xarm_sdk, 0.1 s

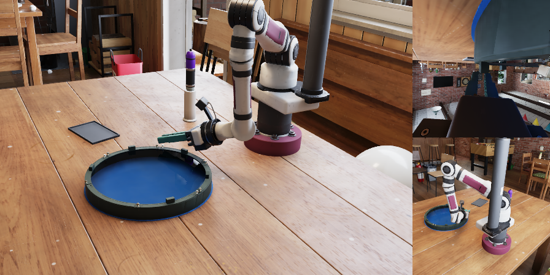R 331 -49 61, 53 -78 -33, 83 55 5, 11. Camera 787 1018 585, -44 -80 -41, -88 47 3
arm.set_servo_cartesian([331.2, -48.7, 60.5, 170.8, 70.2, 114.7])
arm.set_gripper_position(118)

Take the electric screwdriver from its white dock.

arm.set_servo_cartesian([325.3, -65.2, 74.6, 148.5, 66.4, 84.9])
